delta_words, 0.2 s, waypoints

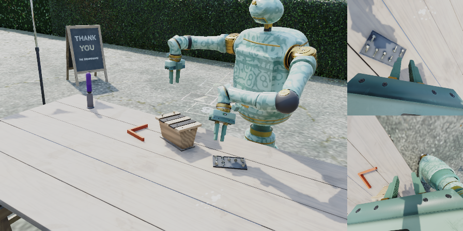R 23 457 1648, 0 100 0, 78 0 63, 34. L 225 582 1190, -14 85 -51, -96 -24 -13, 21. Base. Camera 692, 2 38 93, 100 -4 0

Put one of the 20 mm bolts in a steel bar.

R right 0 L right 16 down 35 near 23 tipnear 5 cw 7 tipright 9 B500500500
